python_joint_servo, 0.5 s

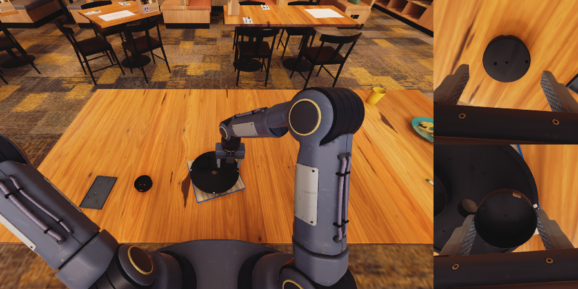R joints -26 47 -6 96 -20 46 36, 471 -49 86, 1 0 -100, -1 -100 0, 73. L joints 42 43 -37 65 19 60 -51, 312 691 72, 1 0 -100, 39 -92 1, 90. Torso joints 479. Base. Head 0 50. Camera 50 2 728, 64 0 -77, 0 -100 0
right.servo_j([-0.448, 0.817, -0.113, 1.672, -0.354, 0.806, 0.628])
right.gripper.move(0.073)
left.servo_j([0.732, 0.749, -0.645, 1.127, 0.337, 1.055, -0.895])
left.gripper.move(0.090)
torso.move(0.479)
base.move(0.000, 0.000, 0.000)
head.move(0.001, 0.878)

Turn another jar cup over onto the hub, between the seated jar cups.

right.servo_j([-0.444, 0.822, -0.113, 1.672, -0.357, 0.802, 0.623])
right.gripper.move(0.063)
left.servo_j([0.738, 0.765, -0.639, 1.127, 0.342, 1.039, -0.896])
